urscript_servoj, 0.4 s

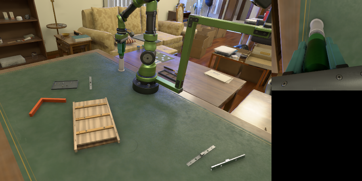R joints 52 -1 -44 126 -19 65 -44, -38 -290 914, 0 0 -100, 94 35 0, 38. Camera 721 629 1331, -60 -60 -53, -73 69 5
servoj([0.9155, -0.0245, -0.7767, 2.1972, -0.3291, 1.1259, -0.7721])
rq_move(152)

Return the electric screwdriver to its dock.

servoj([0.9152, -0.0256, -0.7764, 2.1962, -0.3296, 1.1267, -0.7722])
rq_move(106)
